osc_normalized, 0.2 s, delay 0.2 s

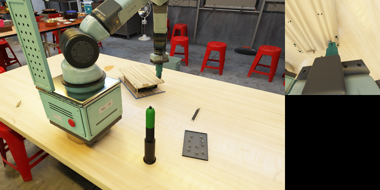R 480 -96 110, 0 0 -100, 84 -54 0, 0. Camera -430 -567 579, 72 46 -51, 54 -84 -1

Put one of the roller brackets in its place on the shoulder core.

[0.041, -0.019, 0.000, 0.000, 0.000, 0.000, 0.99]
